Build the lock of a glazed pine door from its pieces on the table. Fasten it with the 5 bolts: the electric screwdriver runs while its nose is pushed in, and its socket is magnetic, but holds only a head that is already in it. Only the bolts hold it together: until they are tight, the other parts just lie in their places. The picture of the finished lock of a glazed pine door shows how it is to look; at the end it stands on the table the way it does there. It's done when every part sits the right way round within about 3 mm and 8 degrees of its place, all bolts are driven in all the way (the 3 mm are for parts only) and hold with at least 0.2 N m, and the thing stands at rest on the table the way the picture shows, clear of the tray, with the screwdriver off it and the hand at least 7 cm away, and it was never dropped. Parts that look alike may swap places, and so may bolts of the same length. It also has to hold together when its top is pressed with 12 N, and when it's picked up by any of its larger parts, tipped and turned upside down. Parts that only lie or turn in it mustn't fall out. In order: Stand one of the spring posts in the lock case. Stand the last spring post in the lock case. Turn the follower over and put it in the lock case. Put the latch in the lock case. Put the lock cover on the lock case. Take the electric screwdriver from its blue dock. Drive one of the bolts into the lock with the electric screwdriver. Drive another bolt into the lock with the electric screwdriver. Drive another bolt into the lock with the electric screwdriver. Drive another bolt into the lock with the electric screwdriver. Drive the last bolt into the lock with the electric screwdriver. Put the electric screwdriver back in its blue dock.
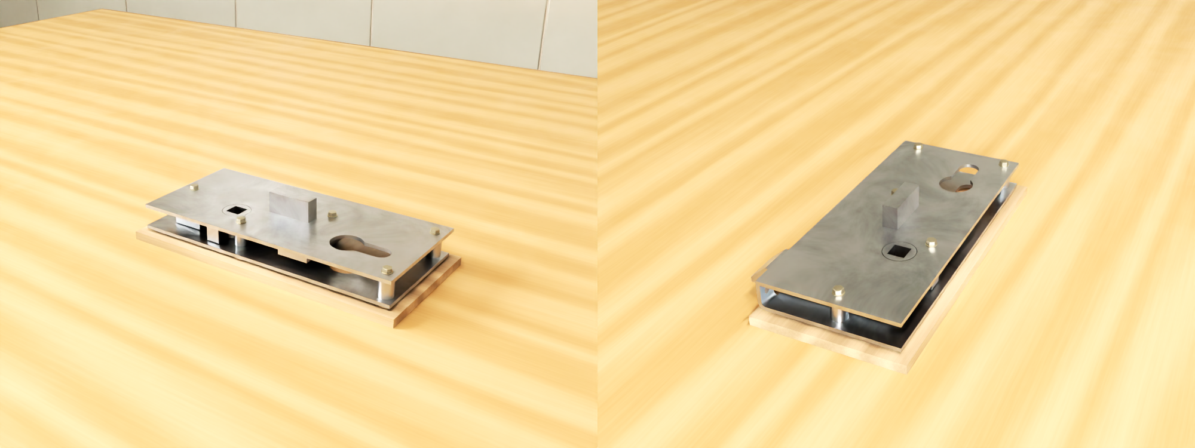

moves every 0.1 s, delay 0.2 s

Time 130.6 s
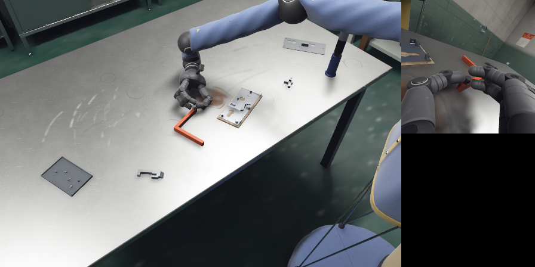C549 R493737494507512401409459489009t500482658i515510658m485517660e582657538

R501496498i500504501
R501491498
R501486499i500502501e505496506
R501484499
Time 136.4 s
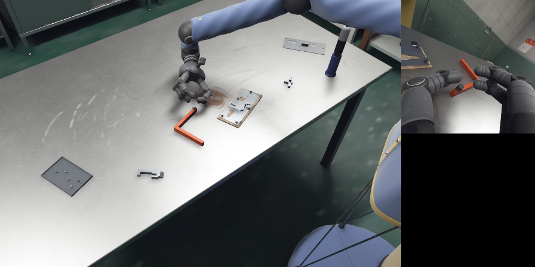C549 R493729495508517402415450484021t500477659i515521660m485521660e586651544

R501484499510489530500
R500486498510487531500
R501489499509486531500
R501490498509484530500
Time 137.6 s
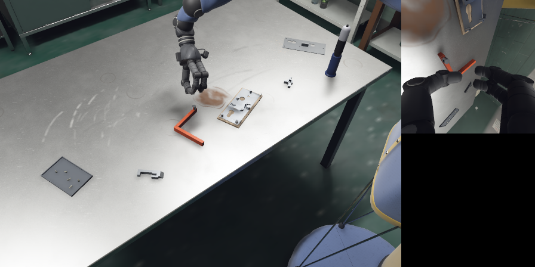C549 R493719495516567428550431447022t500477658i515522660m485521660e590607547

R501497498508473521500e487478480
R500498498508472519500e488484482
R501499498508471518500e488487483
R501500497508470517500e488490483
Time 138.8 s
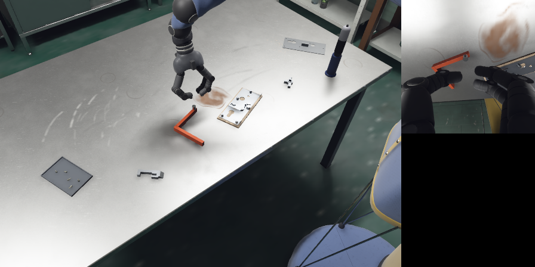C549 R494724495518596477584496553022t500477658i515522660m485521660e579588529

R501513498506474503500e487517492
R501512498505478502500e489514492
R501510498504481502500
R500507497503485502500
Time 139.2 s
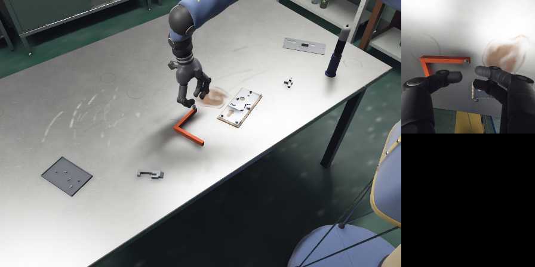C549 R494730495519598493556495583022t500477658i515522660m485521660e575593527

R500505498503490501500
R500502499502495500500
hold
R501499499
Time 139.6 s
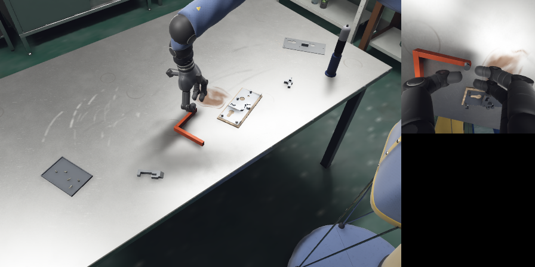C549 R494733495517598500540493592022t500477658i515522660m485521660e572594523

hold
hold
hold
hold
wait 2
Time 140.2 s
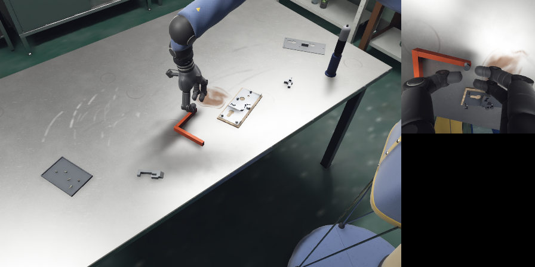C549 R494733495518598501538492592022t500477658i515522660m485521660e572594523

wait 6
R500501498
R500508498e498518505
R501513498e499526509
R501513499
R501509499
hold
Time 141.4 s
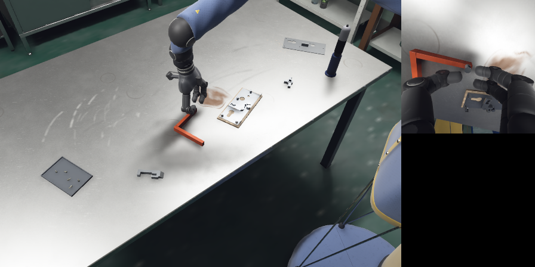C549 R494736495517598501538492592022t500477658i515522660m485521660e572599525

hold
R500498499
Rt500506500i500495500m500495500
hold
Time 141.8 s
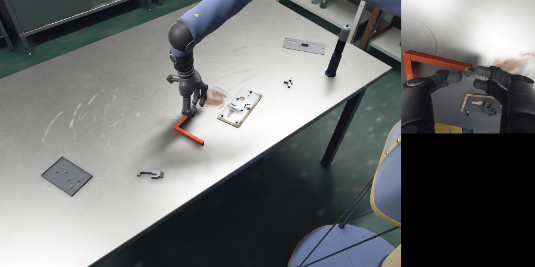C549 R495739495518598501538492592022t500477658i515522660m485521660e571601525

Ri500495500m500495500
Rt500503500i500495500m500495500
Rt500503500i500495500m500495500
Rt500503500i500495500m500495500
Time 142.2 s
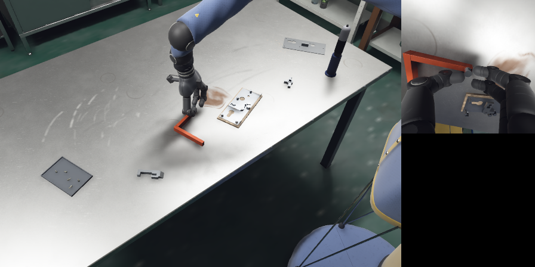C549 R495739495518598501538492592012t500482658i515517660m485517660e571601525

Rt500498500i500500499m500495500
Rm500495500
Rt500501499i500497499m500500499
Rt500504499i500496499m500500499
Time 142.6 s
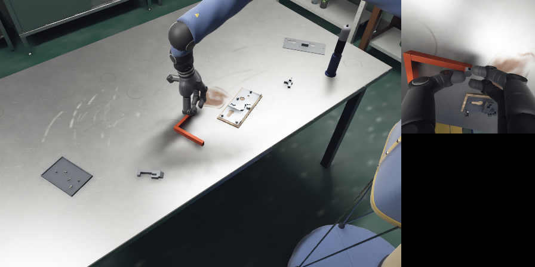C549 R495739495518598501538492592007t500484659i515514661m485511660e571601525

hold
Rt500503499
hold
hold
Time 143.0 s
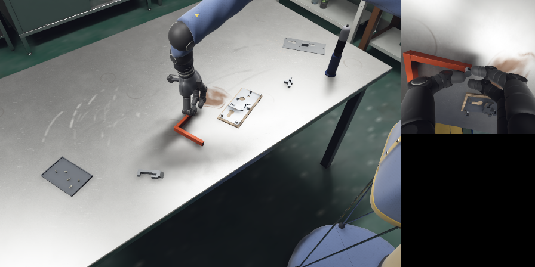C549 R495739495518598501538492592006t500484659i515514660m485510659e571601525

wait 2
R501494499
R501486499500501500500
R504484501501507501500i500496498
R511489504502517502500
R518495506503526503500
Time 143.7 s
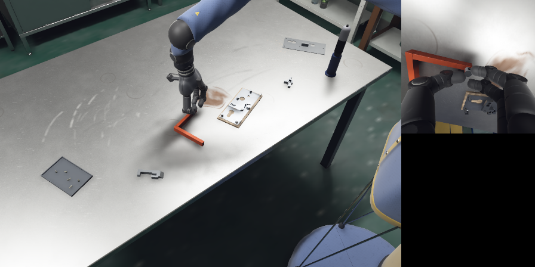C549 R495737495518598501539492592006t500484659i515514661m485509659e572599525

R522497508504532504500
R524499508503535504500
R524499508503536504500
R524499508502536504500
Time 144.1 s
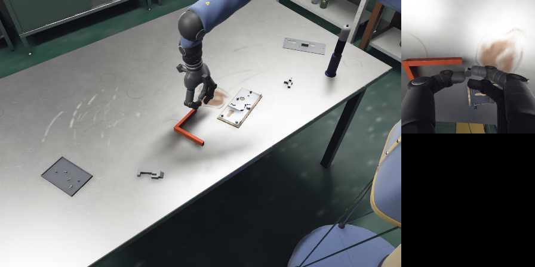C549 R501734498513599500568491572006t500484659i515514660m485509659e581600536

R523498508502536503500e529511528
R524499509501536503500
R524499508501536503500
R524499508500536503500
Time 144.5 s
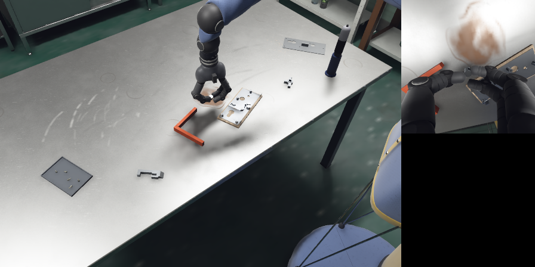C549 R511734502506600498596494526006t500484659i515514660m485509659e594605550

R523499508499536503500e531512523
R524500509499537502500
R524500509498537502500
R524499509497536502500
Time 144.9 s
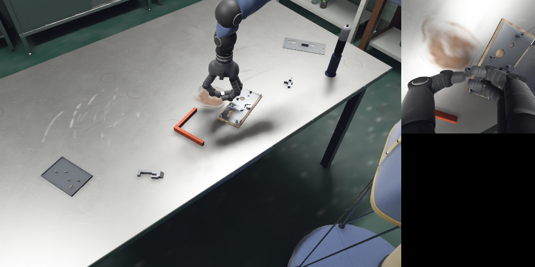C549 R521734506500600497596499472006t500484659i515514660m485509659e608610561

R524499509497536502500e536511519
R524499509497536502500
R523498508496536502500
R521498507496533502500
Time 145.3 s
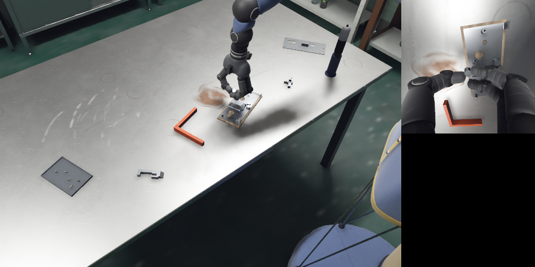C549 R531735511494600495567500426006t500484659i515514660m485509659e623615570

R520499507495531502500e533510513
R518499506496527501500
R516499504496523501500
R511504502497516501500
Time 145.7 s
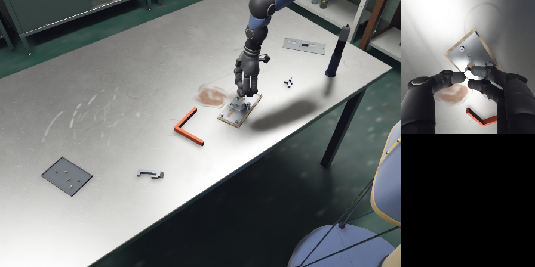C549 R539735514488599494529498404006t500484659i515514660m485509659e637619577

R507508501498509501500
R503508500500504500500
R501504499
hold
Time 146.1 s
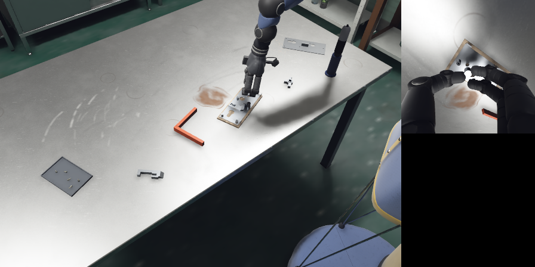C549 R545737516484599493498492400006t500484659i515514660m485509659e645623579

R501498499500500500500
hold
hold
hold
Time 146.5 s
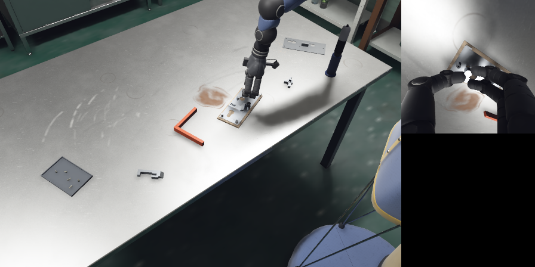C549 R546738516485599493497493400006t500484659i515514660m485509659e645623579

hold
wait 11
R499499499499501499500
R497500499497503497500
R496501499497503496500
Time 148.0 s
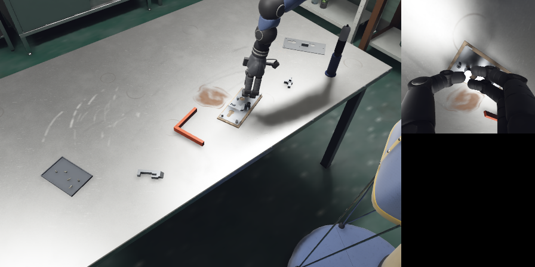C549 R546738516485599493496492400006t500484659i515514660m485509659e645623579

R498503498
R500504498
R501504499
R501503499
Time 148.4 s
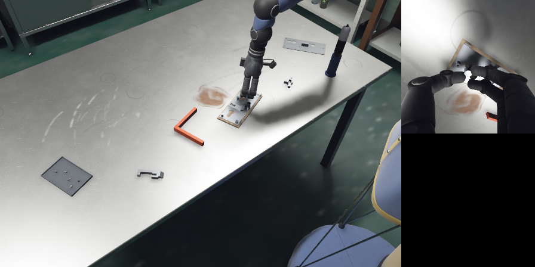C549 R544739516489599490493489401006t500484659i515514660m485509659e643624579

R501502499
R500501499
R500500499
hold
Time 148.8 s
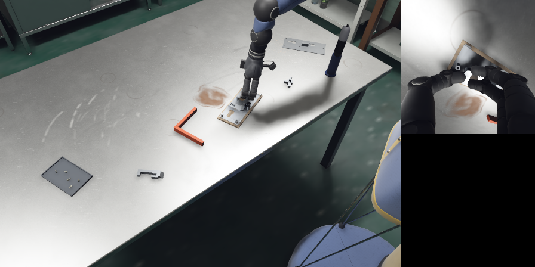C549 R545741516488599490493489401006t500484659i515514660m485509659e643625579

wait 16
R501499498
R501501498
R500502499
R500501499
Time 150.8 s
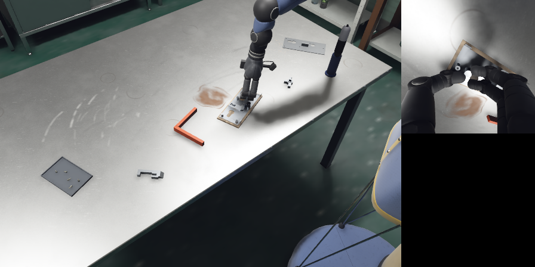C549 R545741516488599490493489401006t500484659i515514660m485509659e643626579

R500500499
hold
hold
hold
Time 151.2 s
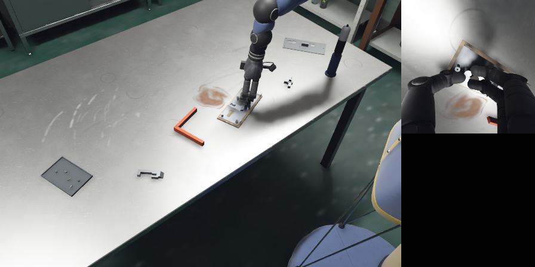C549 R545743516488599490493489401005t500484659i515514660m485509659e642626579

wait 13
Rt500502499
Rt500501500i500498500
Rt500499500i500501500
Rt500498500i500502500m500502500
Rt500496500i500503500m500504500
Ri500503500m500504500
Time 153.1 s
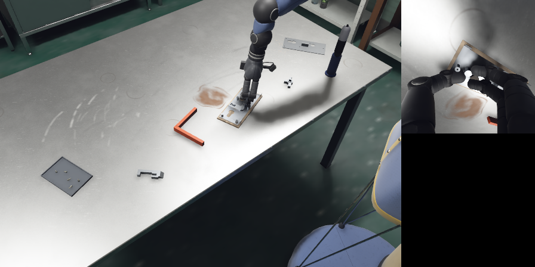C549 R545743516488599490493489401006t500484659i515514661m485509659e642626579

Rt500497500m500503500
hold
Rt500498500
R501495498
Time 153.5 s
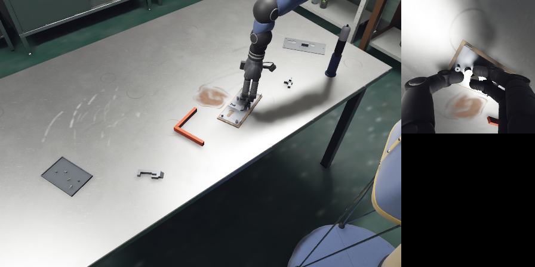C549 R545743516488599490493489401013t500480659i515517661m485513659e642626579

R501490498
R500485496t500501500m500503500
R500482492t500502500
R501486485
R501492479e491496497
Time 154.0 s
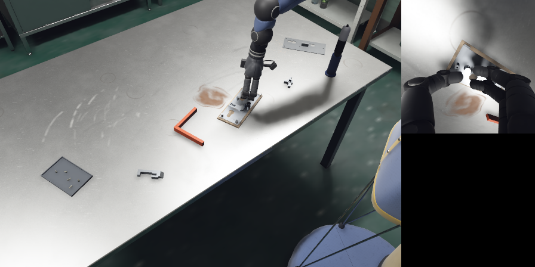C549 R545739516488599490493489401015t500479659i515518661m485515659e643625579

R500496478
R500496481
R501497488
R501498495
